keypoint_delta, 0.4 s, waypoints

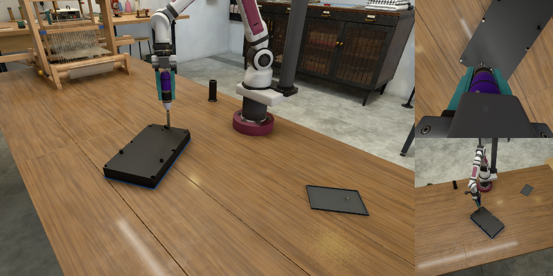R -139 356 870, 3 98 -22, -99 0 -15, 34. Camera 538, 1 52 86, 100 -1 0

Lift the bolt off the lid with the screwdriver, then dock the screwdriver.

R508501498443500489513500516
